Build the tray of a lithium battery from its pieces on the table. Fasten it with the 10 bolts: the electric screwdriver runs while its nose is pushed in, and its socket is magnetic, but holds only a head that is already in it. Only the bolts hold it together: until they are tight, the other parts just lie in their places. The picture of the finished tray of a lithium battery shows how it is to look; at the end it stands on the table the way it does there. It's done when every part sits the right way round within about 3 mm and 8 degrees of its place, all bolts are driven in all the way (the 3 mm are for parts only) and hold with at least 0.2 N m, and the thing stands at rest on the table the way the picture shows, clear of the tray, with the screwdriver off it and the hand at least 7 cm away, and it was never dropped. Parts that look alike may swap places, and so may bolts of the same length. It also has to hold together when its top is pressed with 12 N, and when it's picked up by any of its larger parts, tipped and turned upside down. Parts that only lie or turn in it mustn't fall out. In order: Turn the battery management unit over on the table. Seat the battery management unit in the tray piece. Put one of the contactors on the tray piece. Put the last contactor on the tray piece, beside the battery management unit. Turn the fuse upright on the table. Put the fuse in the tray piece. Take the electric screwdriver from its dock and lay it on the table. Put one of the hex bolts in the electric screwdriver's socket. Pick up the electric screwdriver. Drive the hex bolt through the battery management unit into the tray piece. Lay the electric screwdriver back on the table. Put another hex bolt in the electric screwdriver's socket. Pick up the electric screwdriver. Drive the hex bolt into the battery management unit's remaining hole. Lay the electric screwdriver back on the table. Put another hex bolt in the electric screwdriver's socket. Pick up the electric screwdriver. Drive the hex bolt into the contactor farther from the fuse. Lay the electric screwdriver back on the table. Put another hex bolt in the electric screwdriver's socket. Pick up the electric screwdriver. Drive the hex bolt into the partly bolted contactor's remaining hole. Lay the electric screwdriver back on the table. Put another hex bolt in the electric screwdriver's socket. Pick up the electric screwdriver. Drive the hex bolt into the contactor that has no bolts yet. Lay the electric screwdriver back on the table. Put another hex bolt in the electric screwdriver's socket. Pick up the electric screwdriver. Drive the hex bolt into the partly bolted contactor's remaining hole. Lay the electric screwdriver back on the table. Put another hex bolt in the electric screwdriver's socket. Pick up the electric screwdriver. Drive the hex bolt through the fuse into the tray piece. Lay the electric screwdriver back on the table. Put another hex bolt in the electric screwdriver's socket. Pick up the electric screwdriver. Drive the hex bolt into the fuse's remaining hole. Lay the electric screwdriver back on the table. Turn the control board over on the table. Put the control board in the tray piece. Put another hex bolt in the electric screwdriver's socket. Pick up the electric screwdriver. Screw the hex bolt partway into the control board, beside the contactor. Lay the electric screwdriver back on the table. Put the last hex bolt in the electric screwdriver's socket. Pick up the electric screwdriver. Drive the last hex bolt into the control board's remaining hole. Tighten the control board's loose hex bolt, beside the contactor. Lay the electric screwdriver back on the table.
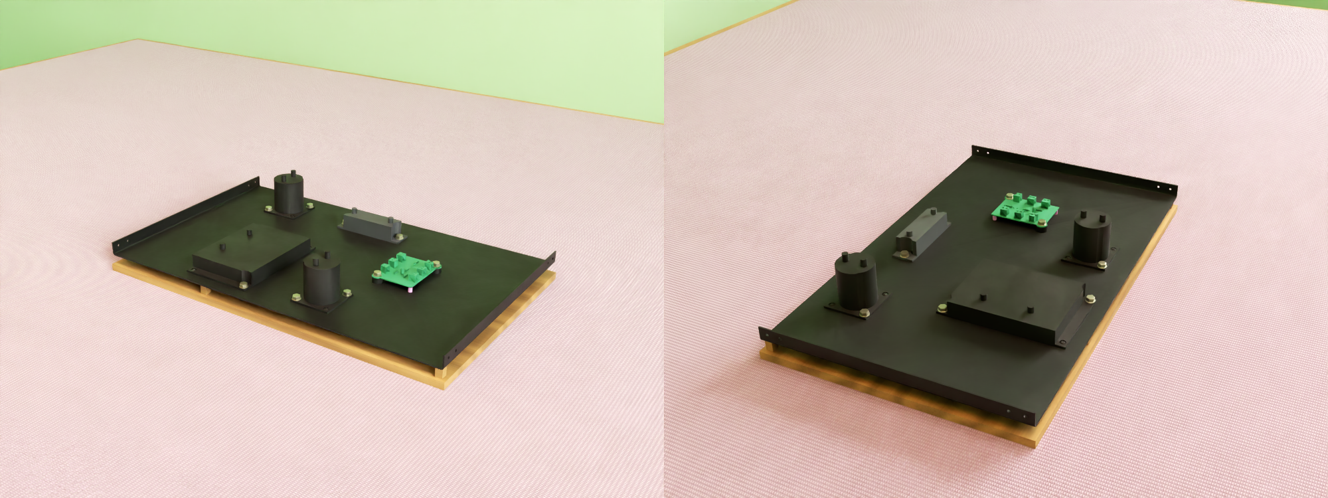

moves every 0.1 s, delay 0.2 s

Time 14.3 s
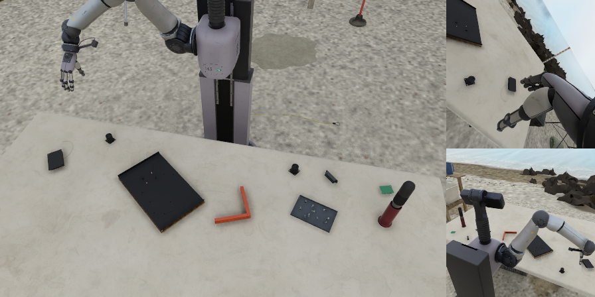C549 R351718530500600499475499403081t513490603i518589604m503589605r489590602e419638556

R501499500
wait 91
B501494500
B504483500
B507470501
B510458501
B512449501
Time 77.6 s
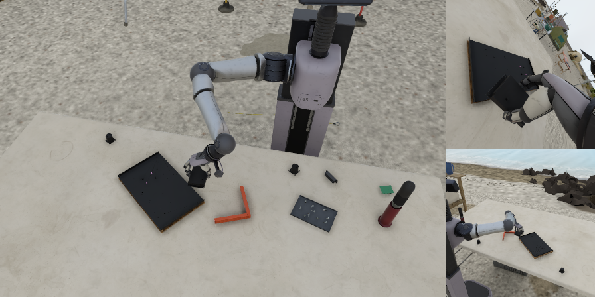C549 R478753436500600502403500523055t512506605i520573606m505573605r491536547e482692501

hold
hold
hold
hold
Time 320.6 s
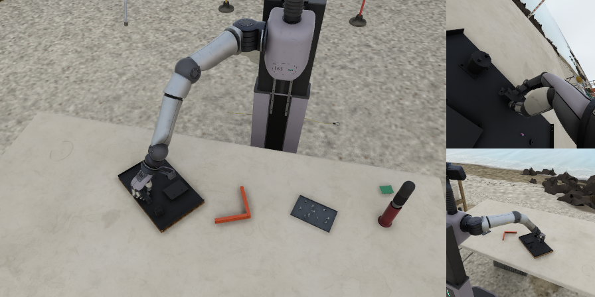C549 R424774429498600501419499441012t512525604i520549606m506550606r491536547e470679490

R502500500500497500500
R502499501500500500500
R502499501500502500500t504519493
R502500501500504501500
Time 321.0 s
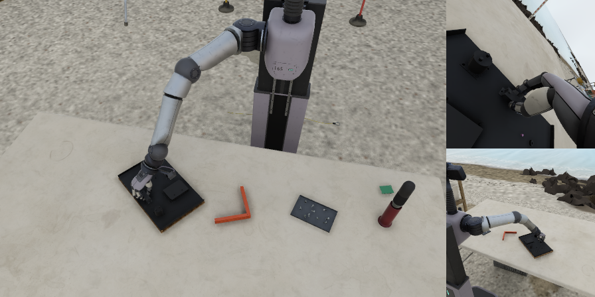C549 R424774429498600501420499440012t512525604i520549606m506550605r491536547e470679490

R502500501500504500500m499493497
R501499501500501500500
R501499501500498500500t503518494
R501499501500495500500
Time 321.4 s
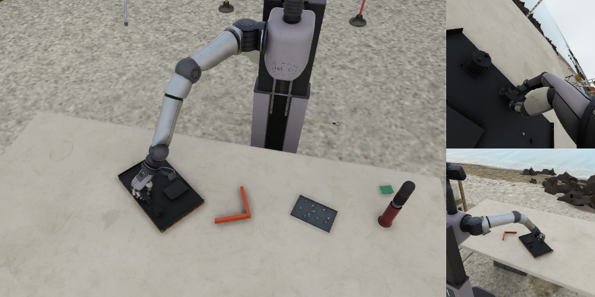C549 R424774429498600501418499443012t513526604i520549606m506550606r491536547e470679489

R500499501
R500499501500499500500
R500499500500503500500
R500499500500505500500
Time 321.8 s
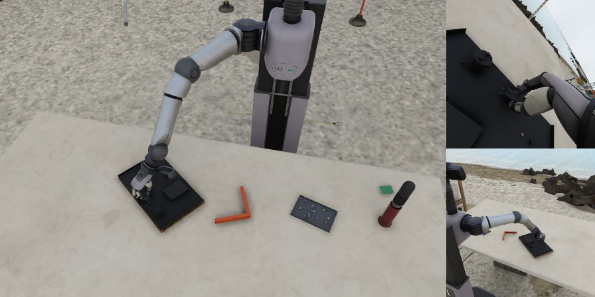C549 R424774429498600501420499440012t513525604i520549606m506550606r491536547e470679490

hold
R501499500500500501500
R501499500500498501500
R501499501
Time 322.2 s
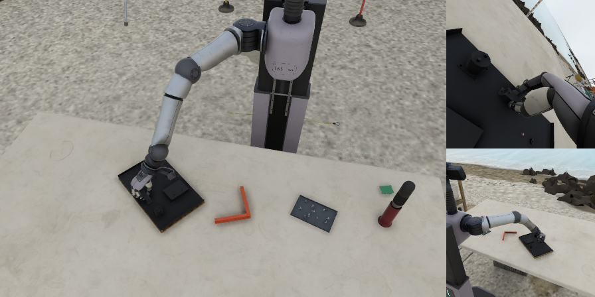C549 R424774429498600501418499443012t513525604i520549606m506550606r491536547e470679490

R502499501500499500500
hold
hold
R501499501
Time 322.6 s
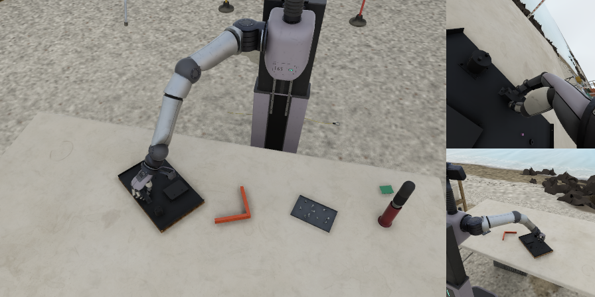C549 R424774429498600501419499441012t513525604i520549606m506550606r491536547e470679490

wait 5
Rt502514496i498491497m499495498
Rt501505499i499497499m500498499
Rt500499500i500501500m500501500
Rt500498500i500502500m500502500
Rt500497500i500503500m500503500
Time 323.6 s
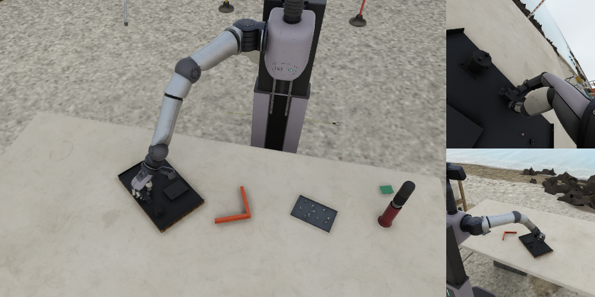C549 R424774429498600501419499441014t513524605i520550606m506551606r491536547e470679490

hold
Rt500499500i500503500m500502500r500500501
Rt500503500i500503499r500499504
Rt500501500i500505499m500503500
Ri500503499r500499504
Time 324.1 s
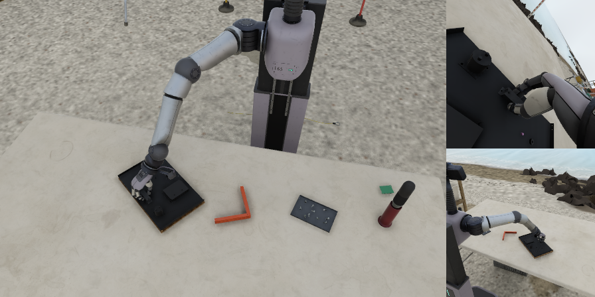C549 R424774429498600501419499441019t513521605i520553606m506554606r491536547e470679490

Rr500499504
Rr500499504
Rr500499503
hold
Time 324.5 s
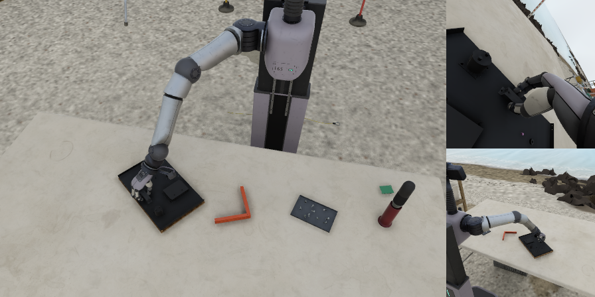C549 R424774429498600501419499441021t513523605i520556605m506556606r491534553e470679490

Rr500500501
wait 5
R501492500
R502482500t500498500i500501500m500501500
R502471500t500493500i500507500m500507500
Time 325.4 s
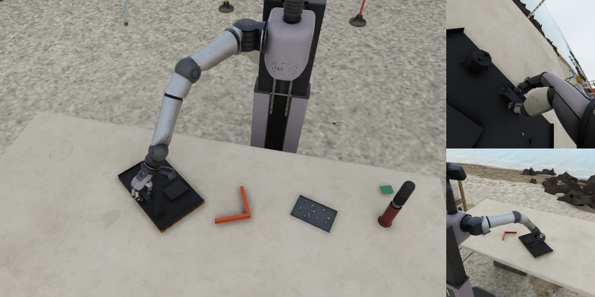C549 R424773429498600501419499441021t513522605i520556605m506557606r491534555e470679490

R503463500t500493500
R503468501
R503480501
hold
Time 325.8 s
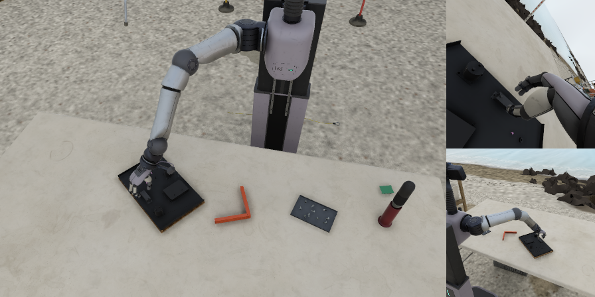C549 R424763429498600500419499441034t512516605i520563605m506563606r491534555e468669492

hold
hold
hold
hold
hold
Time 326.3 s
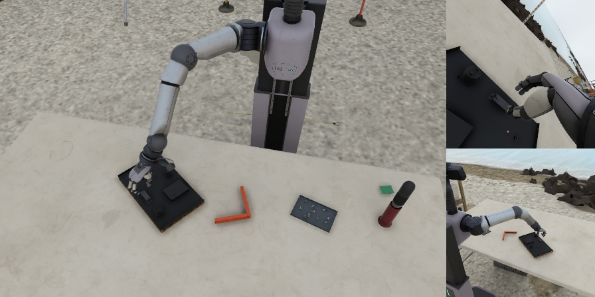C549 R425761429498600501419499441035t512515605i520563605m506563606r491534555e468668493

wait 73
B499503500
B499509500
B498517500
B496525500
B495532500
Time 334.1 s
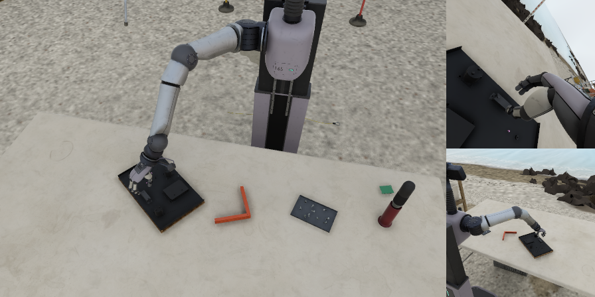C549 R427762429498600501419499441035t512515605i520563605m506563606r491534555e472668492

B494538499
B493543499
B492549500
B492554500
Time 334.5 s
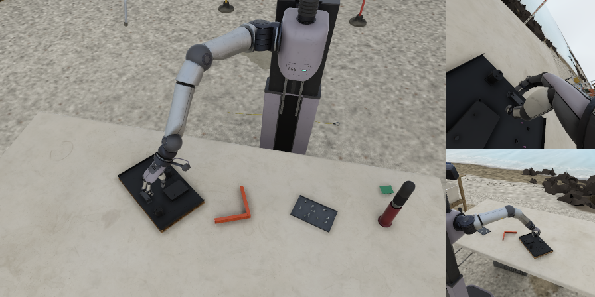C549 R442761428498600501419499441035t512515605i520563605m506563606r491534555e488668491

B491559499
B490563499
B490565500
B490567500
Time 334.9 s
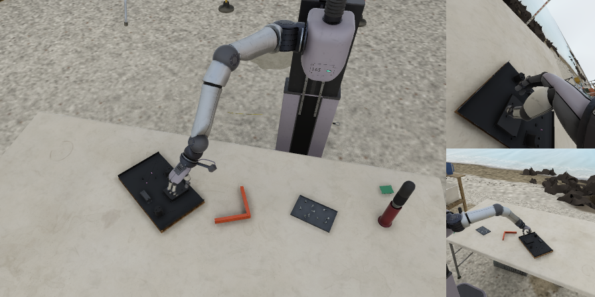C549 R467761426498600501419499442035t512515605i520563605m506563606r491534555e514668490

B489569499
B489570499
B489570499
B489570500
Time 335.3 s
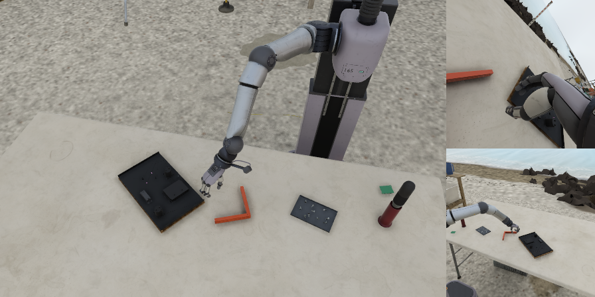C549 R497761425498600501419499442035t512515605i520563605m506563606r491534555e544668488

B489568500
B490565499
B491562499
B491558500
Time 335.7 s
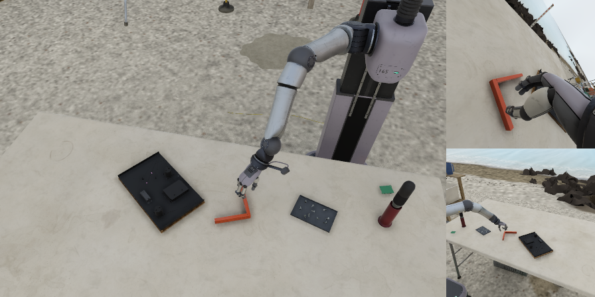C549 R528761423498600501419499442035t512515605i520563605m506563606r491534555e575668486

B491554500
B492549499
B494544499
B495537500
